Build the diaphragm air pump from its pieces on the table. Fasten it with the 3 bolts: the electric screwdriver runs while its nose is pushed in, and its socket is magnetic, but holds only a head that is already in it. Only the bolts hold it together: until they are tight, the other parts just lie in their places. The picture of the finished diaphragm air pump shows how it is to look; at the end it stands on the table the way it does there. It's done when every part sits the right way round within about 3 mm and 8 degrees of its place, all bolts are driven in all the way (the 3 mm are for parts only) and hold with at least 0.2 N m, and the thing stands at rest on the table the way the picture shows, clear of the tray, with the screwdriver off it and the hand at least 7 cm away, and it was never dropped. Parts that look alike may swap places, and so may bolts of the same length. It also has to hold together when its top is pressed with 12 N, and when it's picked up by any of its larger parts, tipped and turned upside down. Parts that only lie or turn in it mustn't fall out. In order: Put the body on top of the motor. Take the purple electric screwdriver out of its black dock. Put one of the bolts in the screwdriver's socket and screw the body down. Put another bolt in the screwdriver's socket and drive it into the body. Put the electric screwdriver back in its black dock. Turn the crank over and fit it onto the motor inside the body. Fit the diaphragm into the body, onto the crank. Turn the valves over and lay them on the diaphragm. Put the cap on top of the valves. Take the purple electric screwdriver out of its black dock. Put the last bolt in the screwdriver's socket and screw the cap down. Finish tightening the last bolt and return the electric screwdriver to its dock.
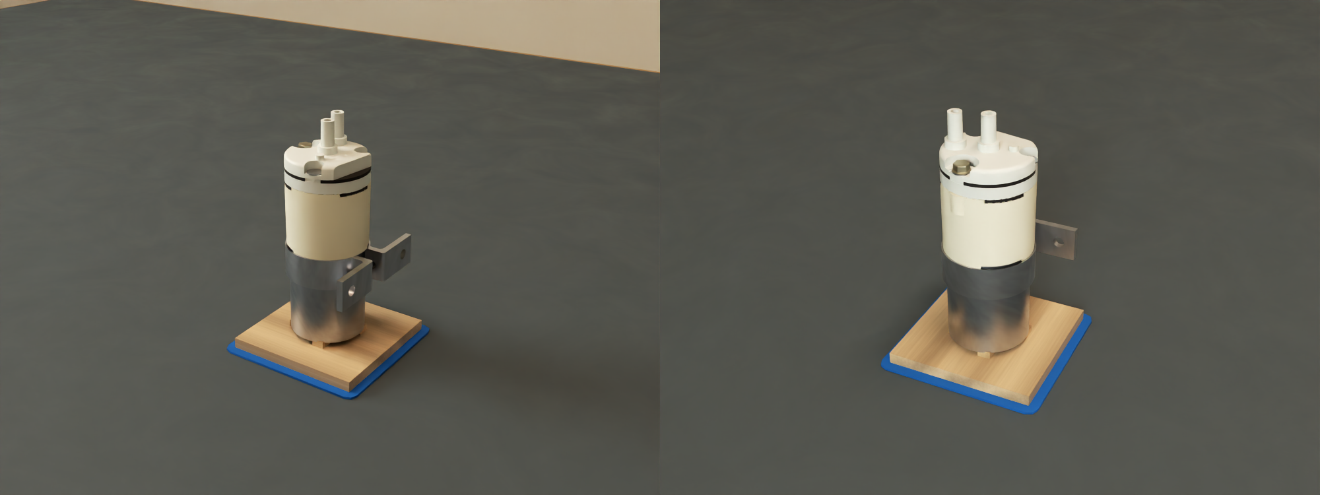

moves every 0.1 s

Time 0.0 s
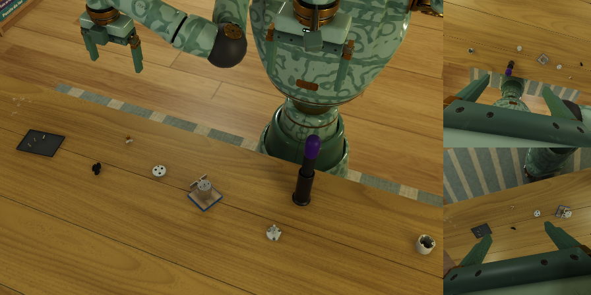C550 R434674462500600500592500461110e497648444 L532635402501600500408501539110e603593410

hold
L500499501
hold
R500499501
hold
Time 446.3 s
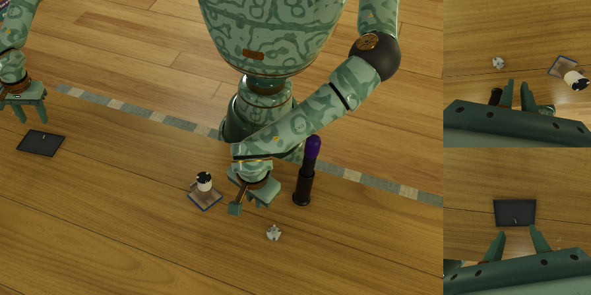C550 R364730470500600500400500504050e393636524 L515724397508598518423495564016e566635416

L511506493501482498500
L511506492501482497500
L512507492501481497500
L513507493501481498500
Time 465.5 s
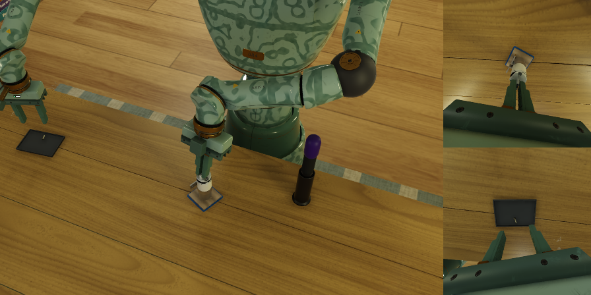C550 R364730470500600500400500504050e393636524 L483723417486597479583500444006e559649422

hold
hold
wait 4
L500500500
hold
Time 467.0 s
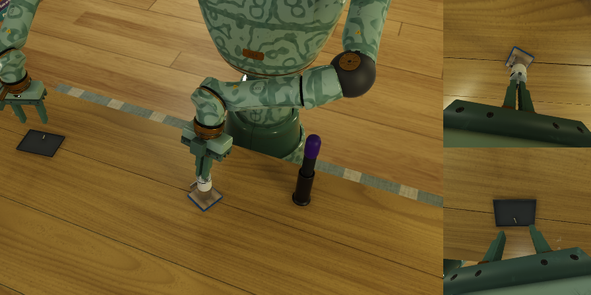C550 R364730470500600500400500504050e393636524 L483723417486597479583500444006e559649422

L501500500
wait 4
L500500500
Le502507502
hold
hold
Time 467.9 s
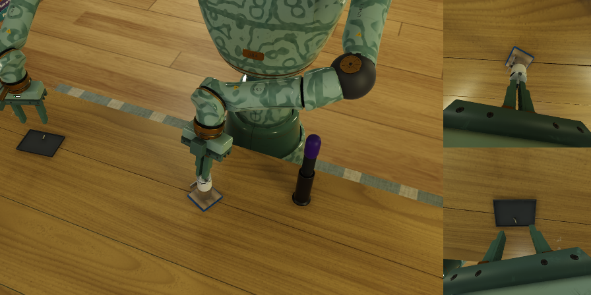C550 R364730470500600500400500504050e393636524 L483723417486597479583500444006e560651422

hold
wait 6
L500500500500500500537
hold
hold
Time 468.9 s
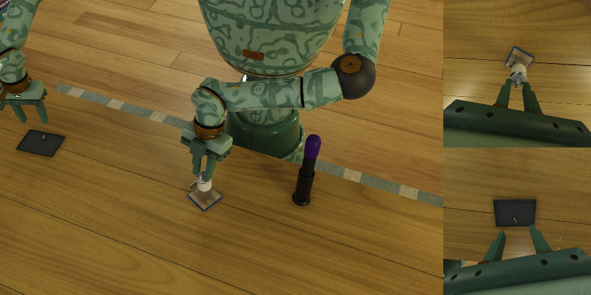C550 R364730470500600500400500504050e393636524 L483723416486597479583500444039e560651422

hold
hold
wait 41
L501497501
L501494501
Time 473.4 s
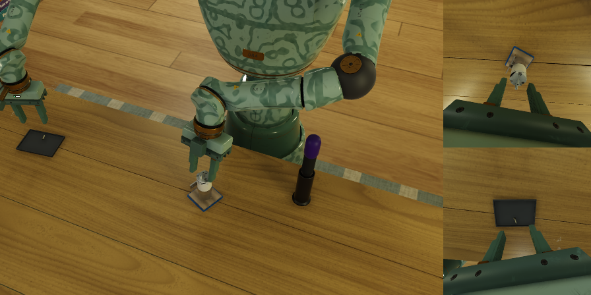C550 R364730470500600500400500504050e393636524 L483723417486597479583500444043e560651422

L503488500501499500500
L507482500501498500521
L512477500501496500500
L517474501502495499500
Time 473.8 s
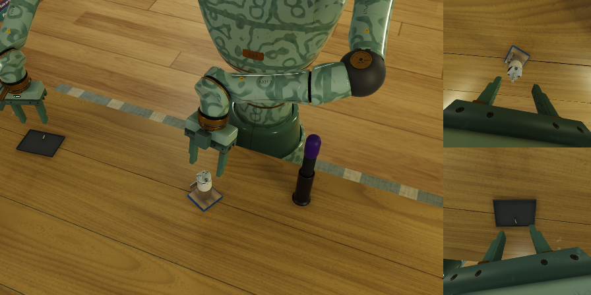C550 R364730470500600500400500504050e393636524 L486715417487597480585501448064e563647420

L523470499503493499500
L528468499504491499500
L533469499504489499500
L537470498504488498500
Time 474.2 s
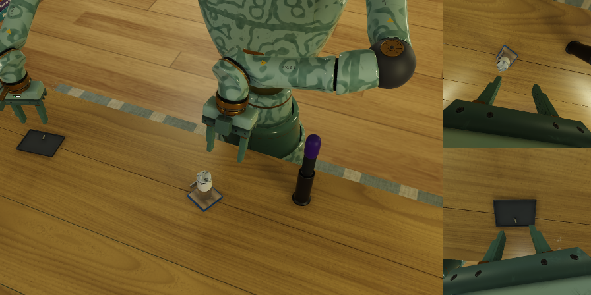C550 R364730470500600500400500504050e393636524 L499701416490598483592502460064e573638415

L540471498505487498500
L542472499506487498500
L543476499506487498500
L542479498506486498500
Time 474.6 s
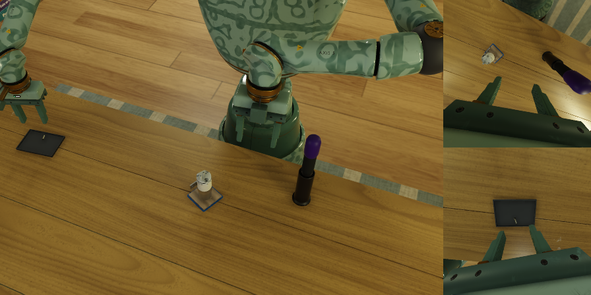C550 R364730470500600500400500504050e393636524 L516690415494599489598503479064e589629414

L543483499505486498500
L544487501505486498500
L543489503506486498500
L539491503506487498500
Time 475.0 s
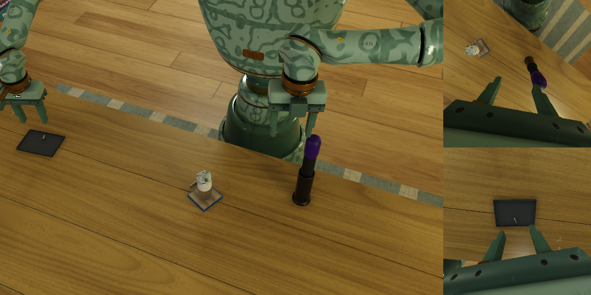C550 R364730470500600500400500504050e393636524 L534685416498600495600502499064e606623417

L534494502505489498500
L528497501504491498500
L520499500503493499500
L512500499
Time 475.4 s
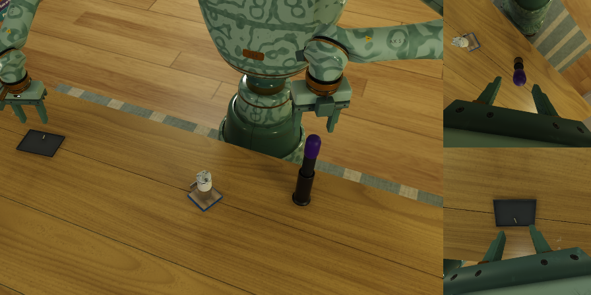C550 R364730470500600500400500504050e393636524 L544684416499600500599501511064e616621422

L506500500501498499500
hold
hold
hold
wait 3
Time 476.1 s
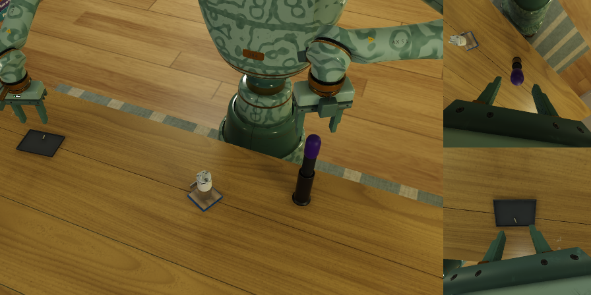C550 R364730470500600500400500504050e393636524 L545684416500600500599500513064e617621422

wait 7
L501501500
L501504500
L501510500
L500516500
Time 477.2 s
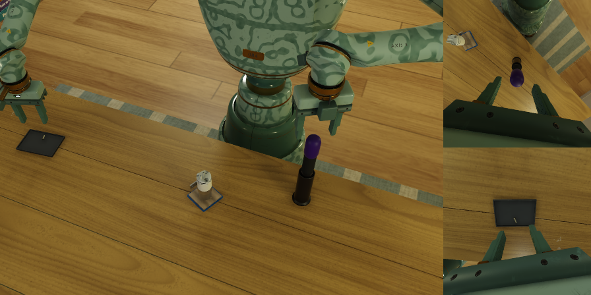C550 R364730470500600500400500504050e393636524 L546687415500600501599500513064e617623422

L501522500499501500500
L501527501
L501529502
L501527502
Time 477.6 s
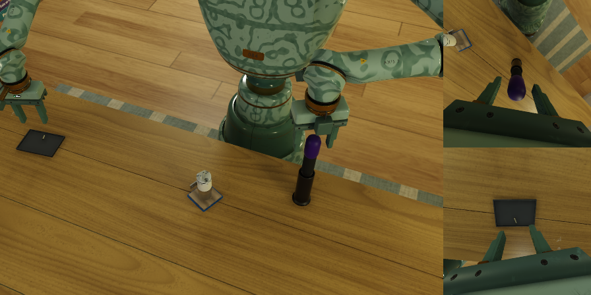C550 R364730470500600500400500504050e393636524 L546698416500600500599500512064e616629422

L500525501
L499523501
L499519500
L500513500
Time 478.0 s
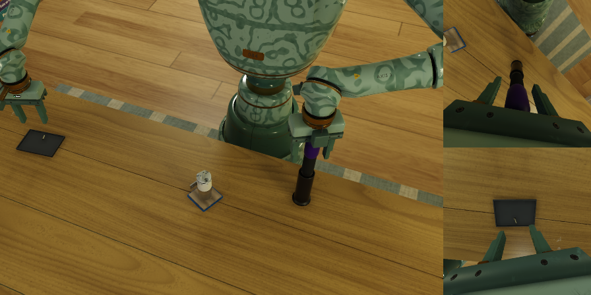C550 R364730470500600500400500504050e393636524 L545708416500600500599500512064e615634422

L500507499
hold
L500500500
hold
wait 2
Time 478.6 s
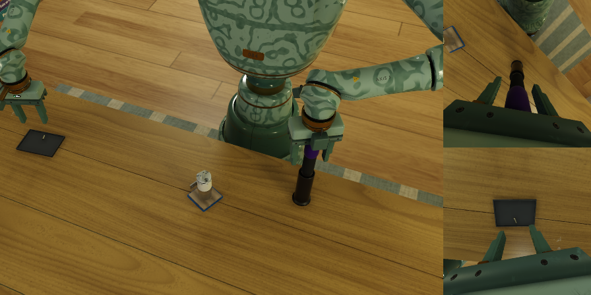C550 R364730470500600500400500504050e393636524 L545709416500600500599500512064e615635422

L500499500500500500460
L500499500500500500460
L500500500500500500460
L500500500500500500490
L500500500500500500490
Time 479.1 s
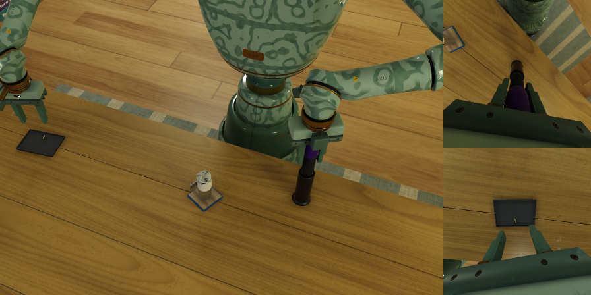C550 R364730470500600500400500504050e393636524 L545709416500600500599500512034e615635422

L501500501500500500490
hold
hold
hold
L500500500
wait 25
R500500500
R500501500 L501497501
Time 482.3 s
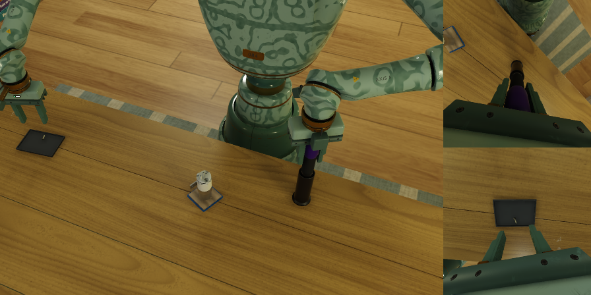C550 R364730470500600500400500504050e393636524 L545709416500600500599500512034e615635422

R500502500 L501494500
R500503501500499500500 L501488500
R501504501500499500466 L500481501
R501507502500498500500 L499476501
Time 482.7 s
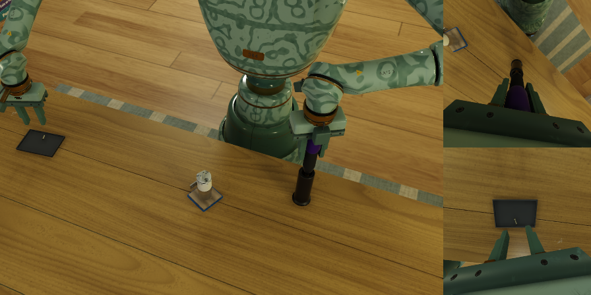C550 R364732470500600500400500503020e393637523 L546703416500600500599500512034e616633422

R501509502 L499473501
R500510502500498500500 L500472501
R500510502 L500471501
R501510502500498500500 L500472500
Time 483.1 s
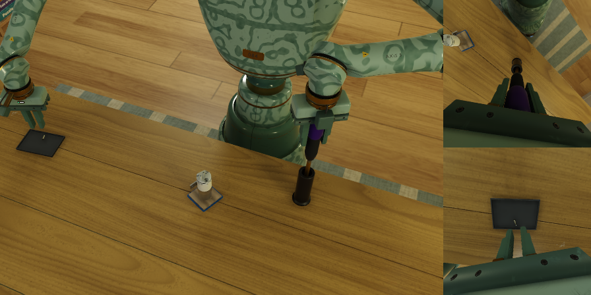C550 R365737471500600500400500501016e394639522 L545691416500600500599500512034e617627422

R501510502 L499472500500499500500e501482500
R500509501500499501500 L499471498500497500500
R501509501500498501500 L500472495500495500500
R501508501 L499476491500492500500
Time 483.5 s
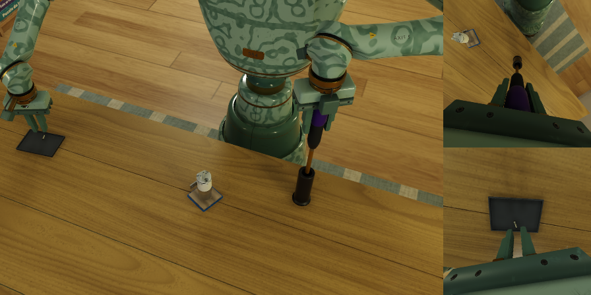C550 R365741472500600501400500498016e395642520 L545680414500600500598500517034e617620422

R501507500500499500500 L498481488500489500500
R501507500 L497490485500486500500
R501507500499499500500 L498498483500485500500
R501504500 L499503486500487500500
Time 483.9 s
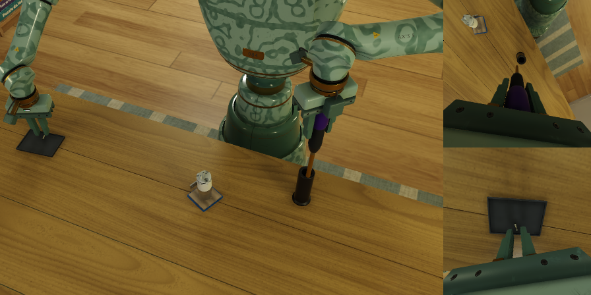C550 R365744471500600500400500497016e396644519 L544677408500600500593500537034e615617421

R500502500 L500505489500490500500
R500501500 L500505493499493500500
R500501501 L500504496499496500500
L500501499500498500500
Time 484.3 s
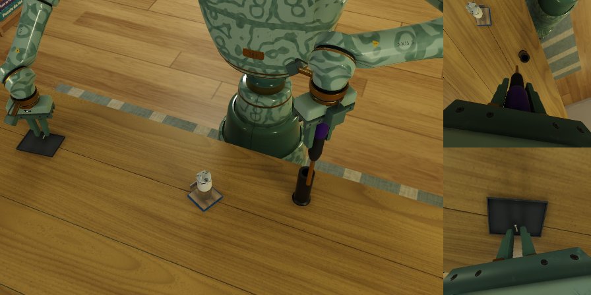C550 R365745471500600500400500497016e396645519 L544679405500600500589500545034e614618421

hold
hold
L500499500
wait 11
R500500500500500500493
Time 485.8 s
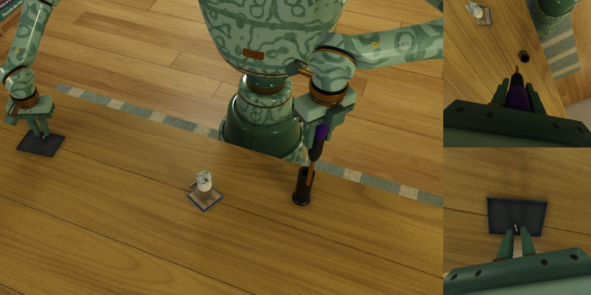C550 R365745471500600500400500497016e396645519 L544679405500600500589500545034e614618421

R500501500
R500502500
R500503501
R501505501
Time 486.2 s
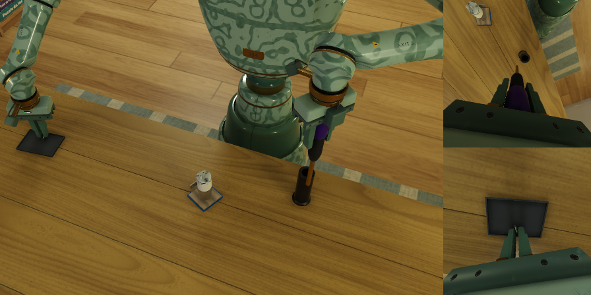C550 R365746471500600500400500497008e397645518 L544679405500600500589500545034e614618421

R501506500500501500500
R501506500
R501500500500500500500
hold
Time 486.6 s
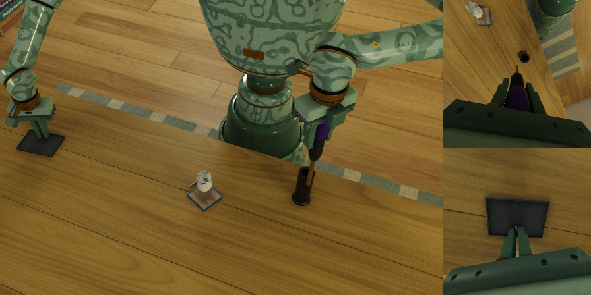C550 R365746471500600500400500497008e397646518 L544680405500600500589500545034e614618421

hold
hold
hold
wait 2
R500500501500500500497
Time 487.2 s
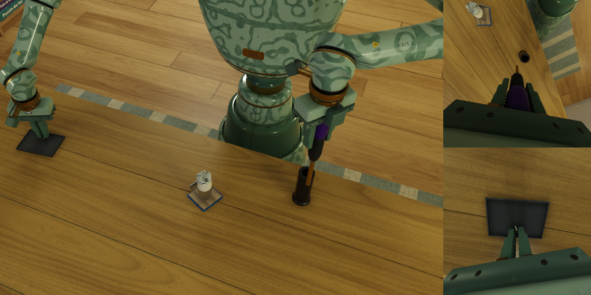C550 R365746471500600500400500497007e397646518 L544679405500600500589500545034e614618421

hold
R500500500
hold
hold
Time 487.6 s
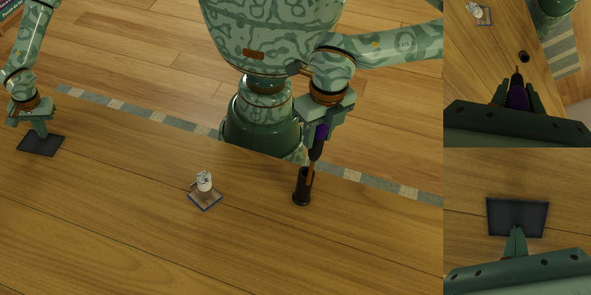C550 R365746471500600500400500497000e397646518 L544679405500600500589500545034e614618421

hold
hold
hold
hold
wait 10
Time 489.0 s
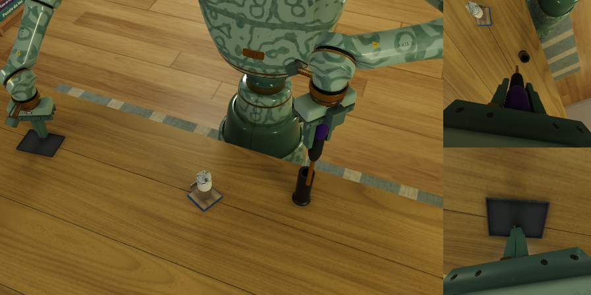C550 R365746471500600500400500497000e397646518 L544679405500600500589500545034e614618421

hold
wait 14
R500500501500500500516
R500498501
R500497499
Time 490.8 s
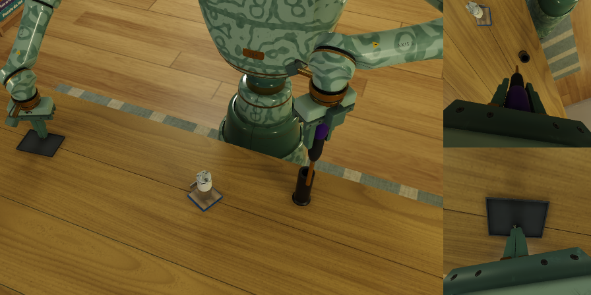C550 R365746471500600500400500497000e397646518 L544679405500600500589500545034e614618421

R500496497
R500496495
R500497495
R500499497
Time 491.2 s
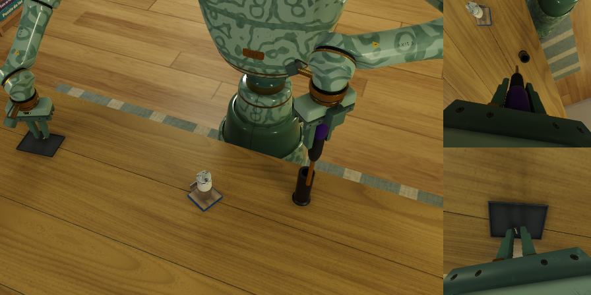C550 R365745469500600500400500497016e397645517 L544679405500600500589500545034e614618421

R500499499
hold
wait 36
R500500500500500500503
R500501500
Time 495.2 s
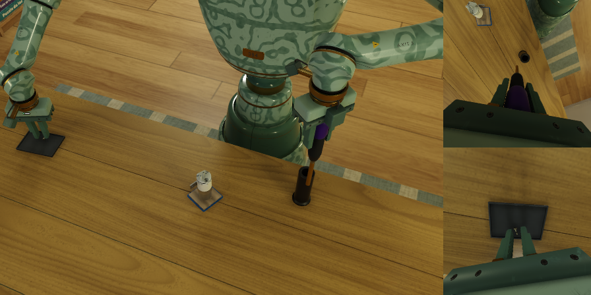C550 R365745469500600500400500497019e397645517 L544679405500600500589500545034e614618421

R501503500500500500495
R501503499
R500504499
R500504500500501500500
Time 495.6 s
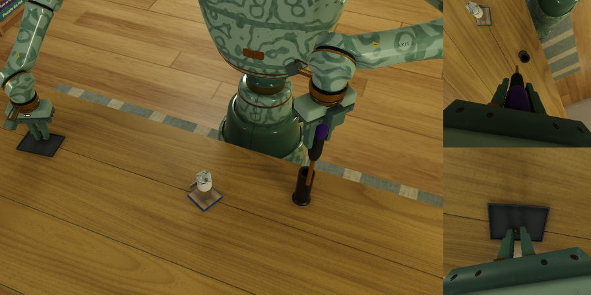C550 R365746469500600500400500497014e398647516 L544679405500600500589500545034e614618421

R501504500
R501504500
R501503500
R500499501
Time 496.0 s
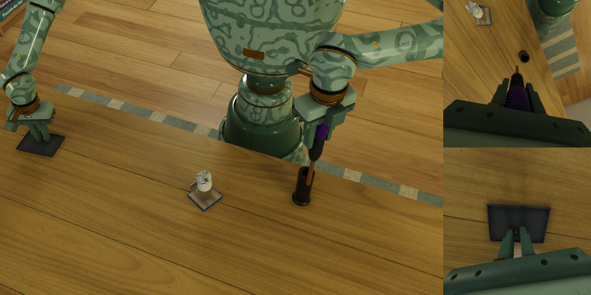C550 R365747469500600500400500498014e399648515 L544679405500600500589500545034e614618421

hold
hold
hold
hold
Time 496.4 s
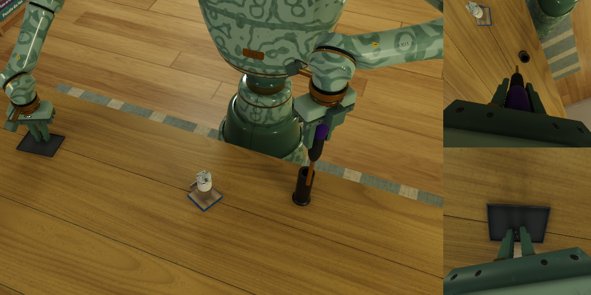C550 R365747469500600500400500498014e398647515 L544679405500600500589500545034e614618421

R500500500
hold
R501500500500500500497
hold
R500500501500500500497
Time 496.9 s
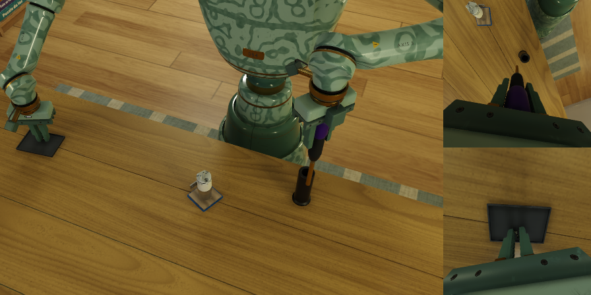C550 R366747469500600500400500498011e398648515 L544679405500600500589500545034e614618421

hold
R500499501500500500497
hold
hold
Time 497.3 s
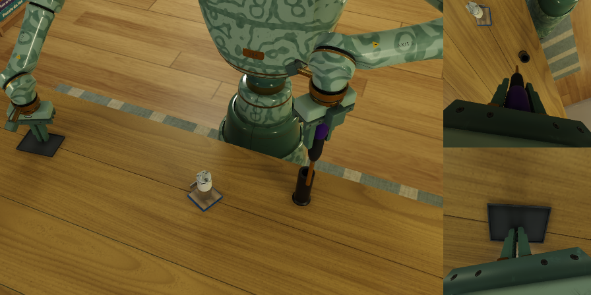C550 R366747469500600500400500498006e398647515 L544679405500600500589500545034e614618421

R500500500
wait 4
R500499500
R500498499
R501497497
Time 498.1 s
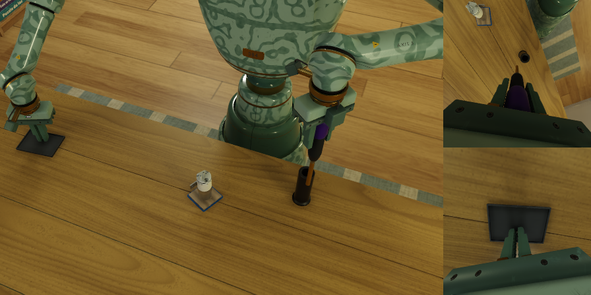C550 R365747468500600500400500498006e398647515 L544679405500600500589500545034e614618421

R502498494
R502500491
R501500490
R500500493
